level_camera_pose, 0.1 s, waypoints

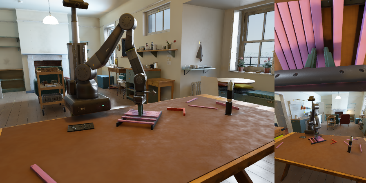R 18 370 1176, 0 100 0, -29 0 -96, 19. Base. Camera 415, 0 19 98, 100 1 0
R504593544500600500471500404019 B500500500

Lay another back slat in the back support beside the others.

R504593544500600500471500404026 B500499500
